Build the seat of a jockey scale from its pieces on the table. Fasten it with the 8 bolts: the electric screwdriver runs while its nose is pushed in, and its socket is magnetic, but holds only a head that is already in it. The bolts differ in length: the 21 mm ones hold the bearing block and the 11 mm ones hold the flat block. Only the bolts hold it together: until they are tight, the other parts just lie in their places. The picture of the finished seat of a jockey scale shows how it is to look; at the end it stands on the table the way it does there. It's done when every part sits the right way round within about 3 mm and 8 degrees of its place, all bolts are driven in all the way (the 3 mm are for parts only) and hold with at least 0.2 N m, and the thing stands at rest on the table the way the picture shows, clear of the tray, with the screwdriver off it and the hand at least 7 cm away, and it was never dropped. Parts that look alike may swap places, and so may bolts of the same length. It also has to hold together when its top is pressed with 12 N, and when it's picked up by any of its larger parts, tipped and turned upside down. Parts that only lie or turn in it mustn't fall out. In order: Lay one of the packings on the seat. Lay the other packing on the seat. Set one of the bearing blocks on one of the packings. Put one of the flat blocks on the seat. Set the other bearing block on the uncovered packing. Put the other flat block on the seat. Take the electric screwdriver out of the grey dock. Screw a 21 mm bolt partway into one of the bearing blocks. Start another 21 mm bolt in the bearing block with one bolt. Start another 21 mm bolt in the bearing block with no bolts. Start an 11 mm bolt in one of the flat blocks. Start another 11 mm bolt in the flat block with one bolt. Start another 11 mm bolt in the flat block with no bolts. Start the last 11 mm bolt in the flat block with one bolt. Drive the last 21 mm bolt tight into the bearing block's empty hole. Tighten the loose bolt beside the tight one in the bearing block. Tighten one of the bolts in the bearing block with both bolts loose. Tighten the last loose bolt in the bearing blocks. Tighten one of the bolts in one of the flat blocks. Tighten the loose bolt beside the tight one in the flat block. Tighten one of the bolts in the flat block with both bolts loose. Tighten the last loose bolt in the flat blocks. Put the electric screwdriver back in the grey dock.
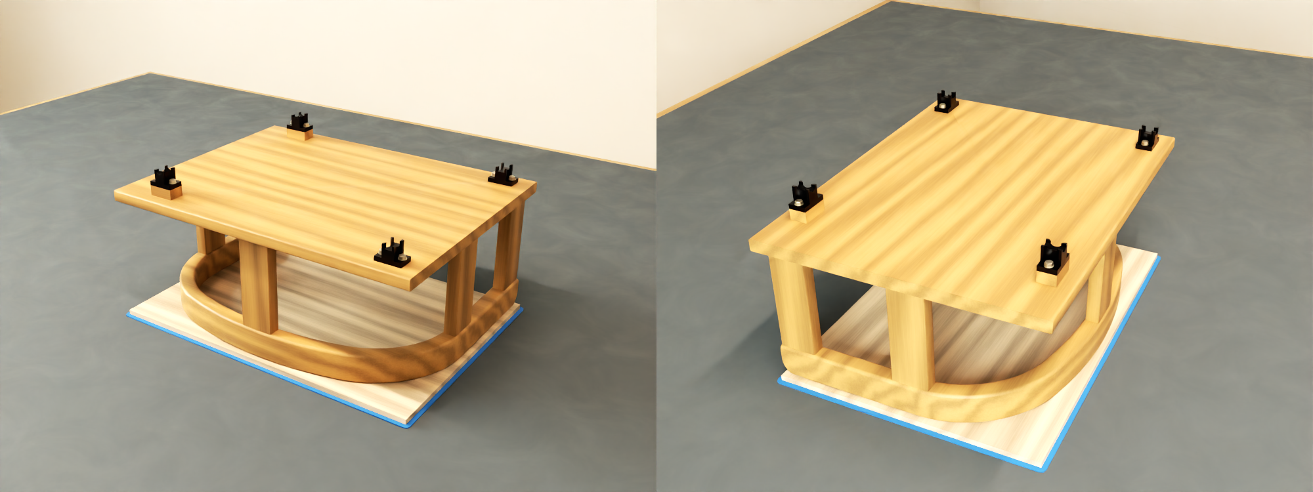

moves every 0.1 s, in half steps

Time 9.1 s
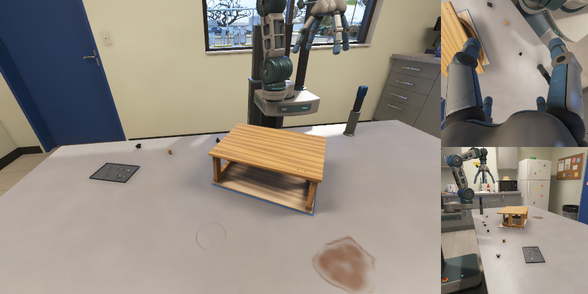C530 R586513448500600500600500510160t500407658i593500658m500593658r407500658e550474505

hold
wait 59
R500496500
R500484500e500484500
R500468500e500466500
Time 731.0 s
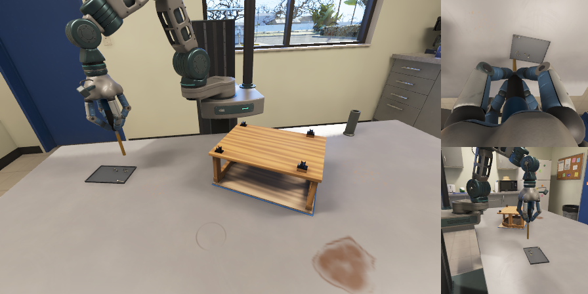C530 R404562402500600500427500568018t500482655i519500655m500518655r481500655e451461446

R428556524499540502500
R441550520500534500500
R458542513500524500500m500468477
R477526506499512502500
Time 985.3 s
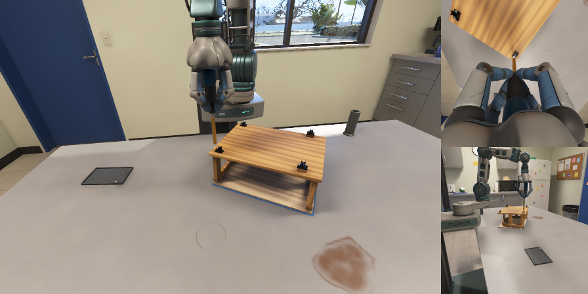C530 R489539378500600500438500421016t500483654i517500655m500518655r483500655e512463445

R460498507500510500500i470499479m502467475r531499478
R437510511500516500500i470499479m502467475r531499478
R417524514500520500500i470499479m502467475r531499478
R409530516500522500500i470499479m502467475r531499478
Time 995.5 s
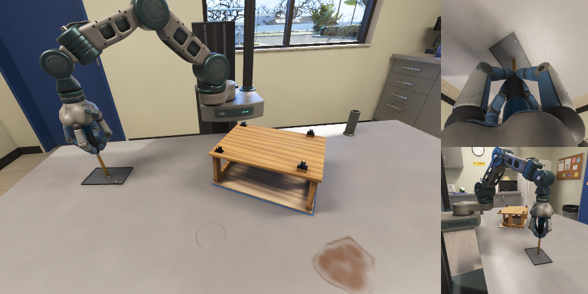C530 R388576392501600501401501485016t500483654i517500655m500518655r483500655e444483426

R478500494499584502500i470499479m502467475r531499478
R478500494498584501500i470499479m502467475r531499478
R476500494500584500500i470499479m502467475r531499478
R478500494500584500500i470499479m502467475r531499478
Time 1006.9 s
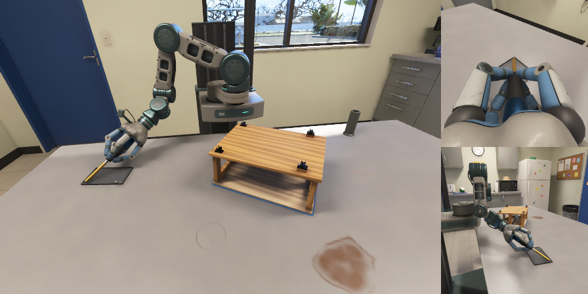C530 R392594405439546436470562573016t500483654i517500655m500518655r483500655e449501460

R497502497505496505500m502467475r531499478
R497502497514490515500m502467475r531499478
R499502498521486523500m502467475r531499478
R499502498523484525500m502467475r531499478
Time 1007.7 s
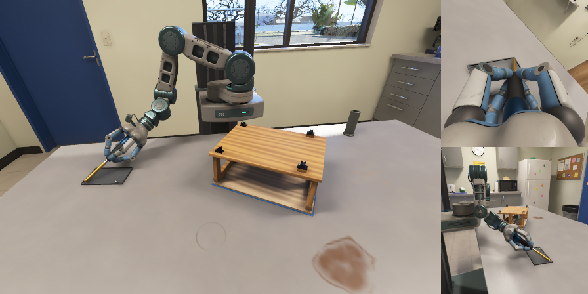C530 R392594405437544435440526576016t500483654i517500655m500518655r483500655e453503460

R499502496525484524500i470499479m502467475r531499478
R501502496525484524500i470499479m502467475r531499478e499502496
R499502496523482525500i470499479m502467475r531499478
R497504497525482524500i470499479m502467475r531499478e494504502
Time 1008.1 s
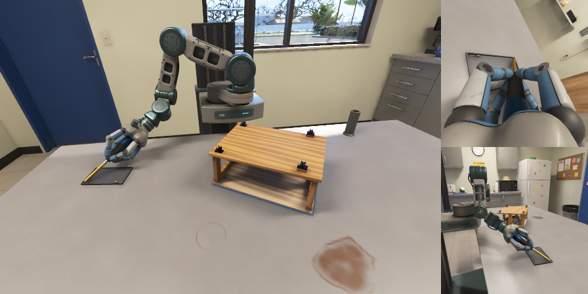C530 R392594405437543435429501570016t500483654i517500655m500517655r483500655e454504460

R499502498525482524500i470499479m502467475r531499478
R499502496525482524500i470499479m502467475r531499478
R499504496523482525500i470499479m502467475r531499478e494506500
R499502496523482525500i470499479m502467475r531499478
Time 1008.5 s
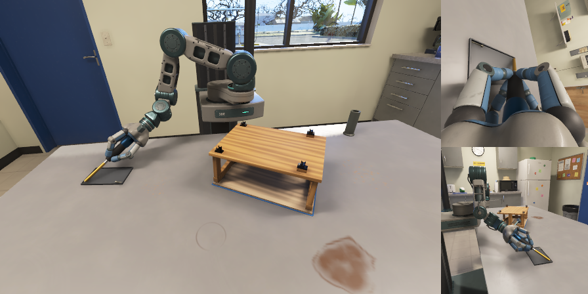C530 R392594405437542435423476559016t500483654i517500655m500518655r483500655e454505461

R497502497525482524500i470499479m502467475r531499478e496502499
R499500498525482524500i470499479m502467475r531499478
R499502496523482525500i470499479m502467475r531499478e492502500
R499502496523482525500i470499479m502467475r531499478
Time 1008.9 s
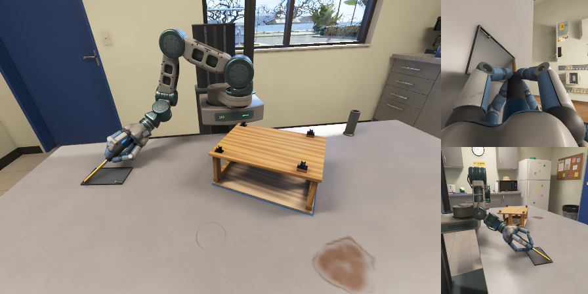C530 R392594405437541434424452543016t500483654i517500655m500518655r483500655e453506461

R499504496525482524500i470499479m502467475r531499478e494502500
R499502498525482524500i470499479m502467475r531499478e492500500
R499502496519486518500i470499479m502467475r531499478
R499500496i470499479m502467475r531499478
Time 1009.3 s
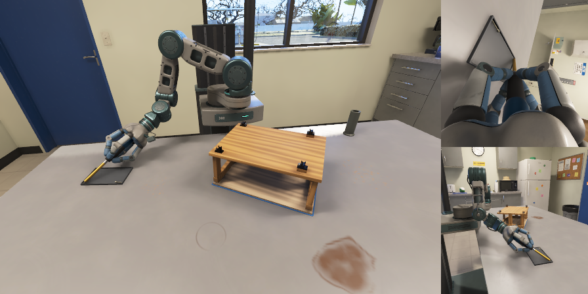C530 R392594405437541434429435527016t500483654i517500655m500518655r483500655e452506462

R499498496504498501500i470499479m502467475r531499478
R498498494i470499479m502467475r531499478
Ri470499479m502467475r531499478
R499496496i470499479m502467475r531499478
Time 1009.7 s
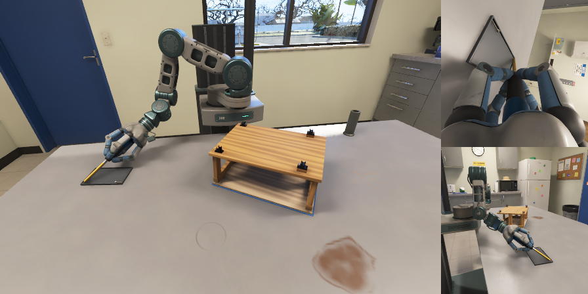C530 R392593405437541434429435527016t500483654i517500655m500517655r483500655e452505461

Ri470499479m502467475r531499478
Rm502467475r531499478
R502496499m502467475r531499478
R502496501m502467475r531499478
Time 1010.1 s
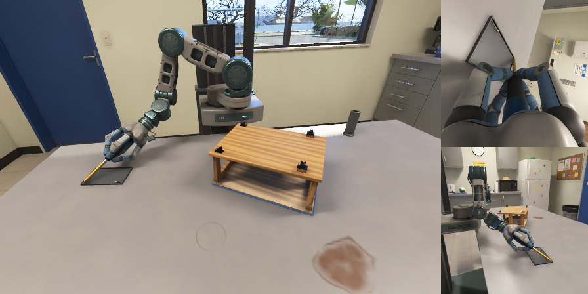C530 R392593405437542434429435527016t500483654i517500655m500517655r483500655e453505461

R505494505m502467475r531499478e494498510
R509494510i470499479m502467475r531499478
R506492509502500499500i470499479m502467475r531499478e494488508
R505486503505500495500i470499479m502467475r531499478
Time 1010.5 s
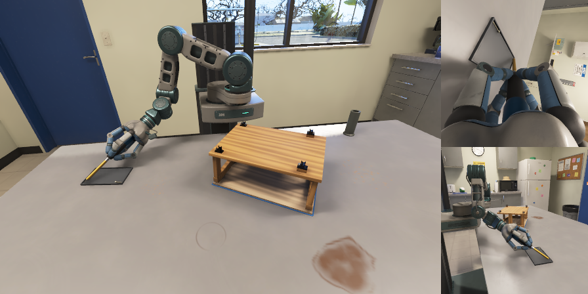C530 R393591406438542434428435526016t500483654i517500655m500517655r483500655e452503462

R497470497511500489500i470499479m502467475r531499478
R494456493522500482500i470499479m502467475r531499478
R486444487529500476500i470499479m502467475r531499478
R475444484530500473500i470499479m502467475r531499478
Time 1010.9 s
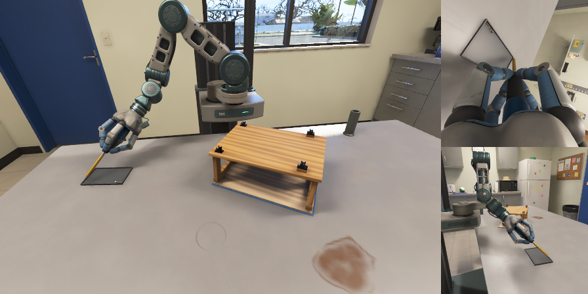C530 R391583404446561442419443516016t500483654i517500655m500517655r483500655e458485455

R468450482532500473500i470499479m502467475r531499478
R465456478532500473500i470499479m502467475r531499478
R465458476532502473500i470499479m502467475r531499478
R462460475532502473500i470499479m502467475r531499478
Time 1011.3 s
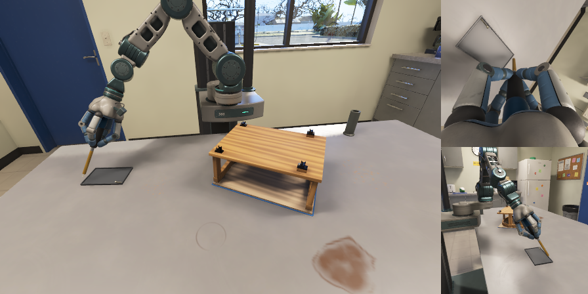C530 R384574400461582459409459504016t500483654i517500655m500517655r483500655e463476445

R461464471530500473500i470499479m502467475r531499478
R459468470530500473500i470499479m502467475r531499478
R459472470530500473500i470499479m502467475r531499478
R459476470530500473500i470499479m502467475r531499478
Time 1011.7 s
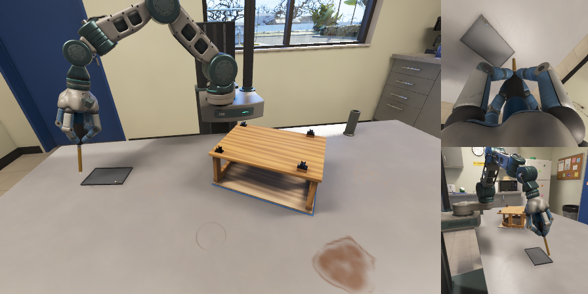C530 R376568394480596479402479497016t500483654i517500655m500517655r483500655e453479436

R458482468530498473500m502467475r531499478
R456486468530498473500m502467475r531499478
R466490474523500477500m502467475r531499478
R479492483515500486500m502467475r531499478
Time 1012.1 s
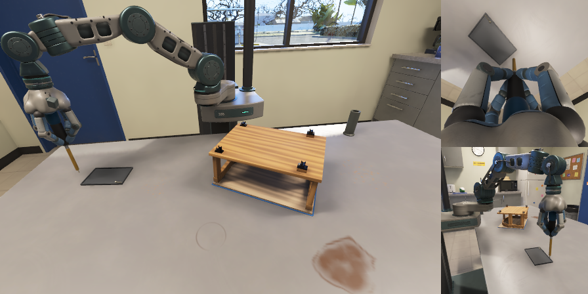C530 R368566389499600498400499495016t500483654i517500655m500518655r483500655e433491427

R492494492507500494500m502467475r531499478
Rm502467475r531499478
R499498498500500500500m502467475r531499478
Rm502467475r531499478
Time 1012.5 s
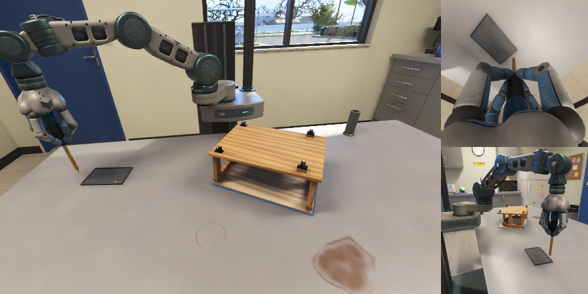C530 R368565388500600500400500495016t500483654i517500655m500518655r483500655e429495425

Rm502467475r531499478
Rm502467475r531499478
Rm502467475r531499478
Rm502467475r531499478
Rm502467475r531499478
Rm502467475r531499478
Rm502467475r531499478
Rm502467475r531499478
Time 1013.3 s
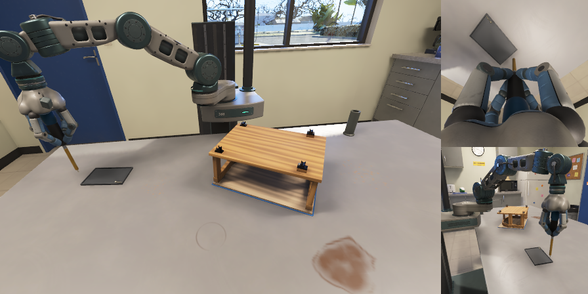C530 R368565388500600500400500495016t500483654i517500655m500518655r483500655e429495425

Rm502467475r531499478
Rm502467475r531499478
Rm502467475r531499478
Rm502467475r531499478
Rm502467475r531499478
Rm502467475r531499478
Rm502467475r531499478
Rm502467475r531499478
Rm502467475r531499478
Rm502467475r531499478
Rm502467475r531499478
Rm502467475r531499478
Rm502467475r531499478
Rm502467475r531499478
Rm502467475r531499478
Rm502467475r531499478
Rm502467475r531499478
Rm502467475r531499478
Rt500518490m502467475r531499478
Rm502467475r531499478
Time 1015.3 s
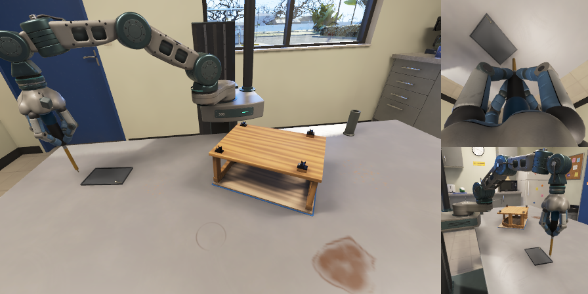C530 R368565388500600500400500495016t500483654i517500655m500518655r483500655e429495425

Rm502467475r531499478
Rm502467475r531499478
Rm502467475r531499478
Rm502467475r531499478
Rm502467475r531499478
Rm502467475r531499478
Rm502467475r531499478
Rm502467475r531499478
Rm502467475r531499478
Rm501467475r531499478
Rm501467475r531499478
Rm501467475r531499478
Rm501467475r531499478
Rm501467475r531499478
Rm501467475r531499478
Rm501467475r531499478
Rm501467475r531499478
Rm501467475r531499478
Rm501467475r531499478
Rm501467475
Rm501467475
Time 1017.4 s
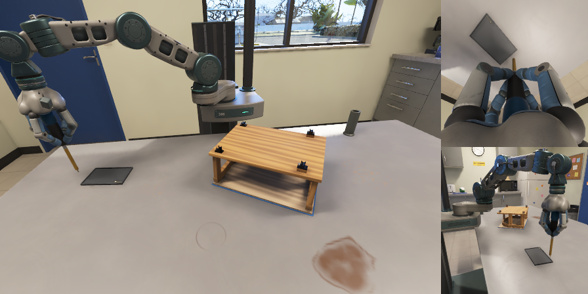C530 R368565388500600500400500495016t500483654i517500655m500518655r483500655e429495425

Rm501467475
Rm501467475
Rm501467475
Rm501467475
Rm501467475
Rm501467475
Rm501467475
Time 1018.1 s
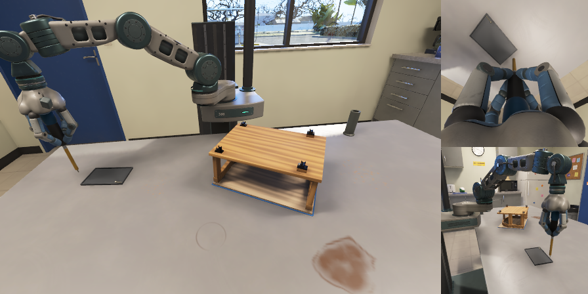C530 R368565388500600500400500495016t500483654i517500655m500518655r483500655e429495425

Rm501467475
Rm501467475
Rm501467475
Rm501467475
Rm501467475
Rm501467475
Rm501467475
Rm501467475
R504494501m501467475
R513488501500498500500m501467475
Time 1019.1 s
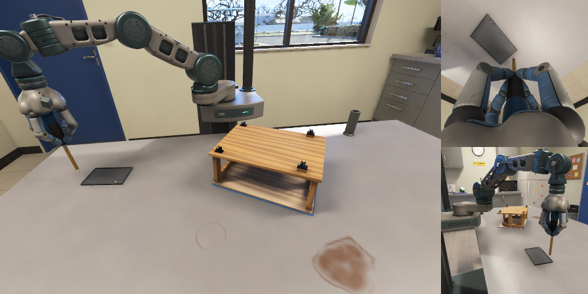C530 R368565388500600500400500495016t500483654i517500655m500518655r483500655e430494425

R532472497500494500500m501467475
R552456492500488500500m501467475
R568440490501486502500m501467475
R576432492500484500500m501467475
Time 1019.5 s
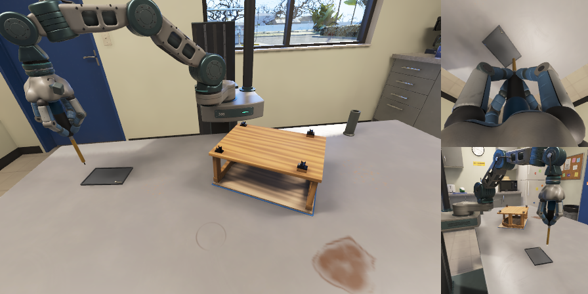C530 R380555386500600500401500486016t500483654i517500655m500518655r483500655e439486425

R581430492500484500500m501467475
R580430491502484499500m501467475
R580432491502482499500m501467475
R583438492501482498500m501467475
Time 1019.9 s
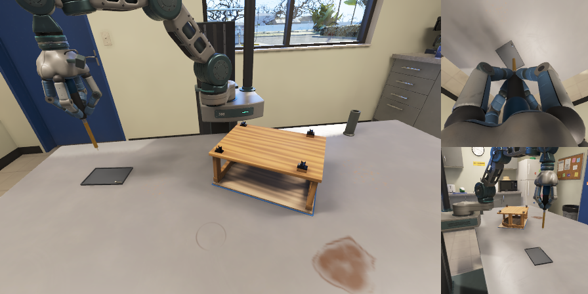C530 R398541384499600500404499474016t500483654i517500655m500518655r483500655e454476427

R590452494499482498500m501467475
R596468495500480500500m501467475
R602484493502480499500m501467475
R604494493502480499500m501467475
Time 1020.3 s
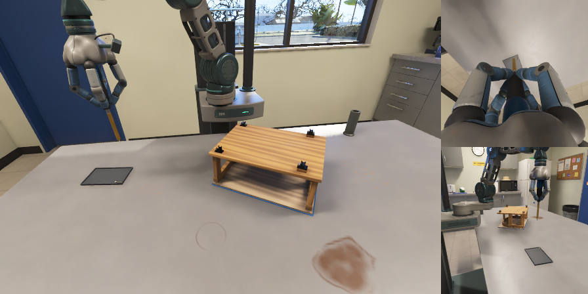C530 R419535383499600500408499460016t500483654i517500655m500518655r483500655e471469431

R602498493501478498500m501467474
R604496493501478498500m501467474
R603496491500478500500m501467474
R603498489500478500500m501467474
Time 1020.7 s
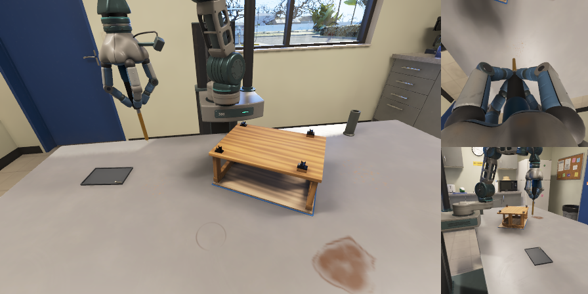C530 R441535381499600500417499445016t500483654i517500655m500518655r483500655e486465435

R603498491502478499500m501467474
R605498490502478499500m501467474
R607498490499478498500m501467474e562494521
R608498491499478498500m501467474
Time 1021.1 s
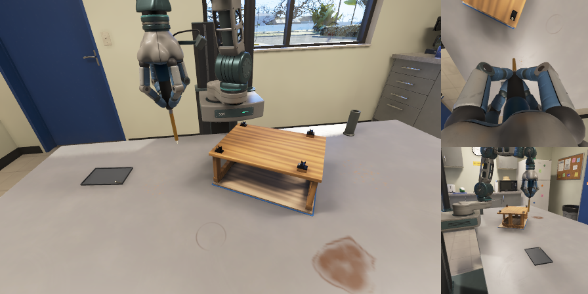C530 R464535378500600500427500432016t500483654i517500655m500518655r483500655e500463440

R608498493500480500500m501467474
R602498493500480500500m501467474
R585502493500482500500m501467474
R563508495501486498500m501467474
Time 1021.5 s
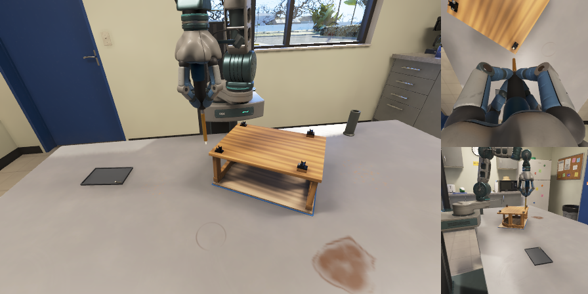C530 R485536377499600500437499422016t500483654i517500655m500518655r483500655e510463444

R534508497m501467474
R512504499500498500500m501467474
Rm501467474
Rm501467474
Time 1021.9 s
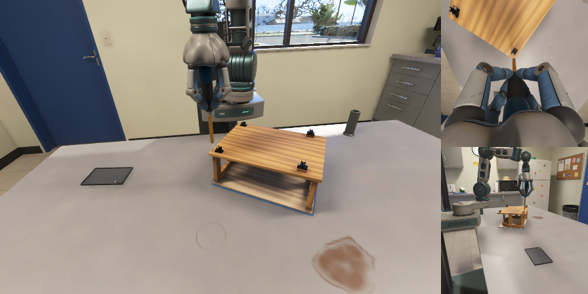C530 R488537376499600500439500421016t500483654i517500655m500518655r483500655e511463444

Rm501467474
R498498501t500518489m501467474
Rm501467474
Rm501467474
Rm501467474
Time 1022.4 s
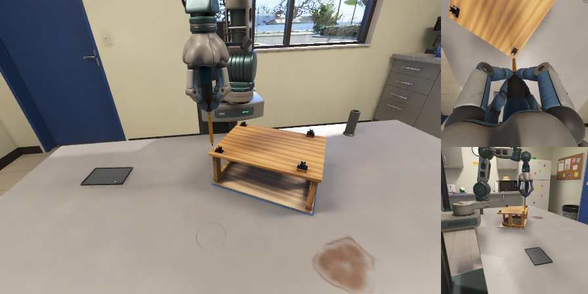C530 R487537376500600500439500421016t500483654i517500655m500518655r483500655e511463444

Rm501467474
Rm501467474
Rm501467474
Rm501467474
Rm501467474
Rm501467474
Rm501467474
Rm501467474
Rm501467474
Rm501467474
Rm501467474
Rm501467474
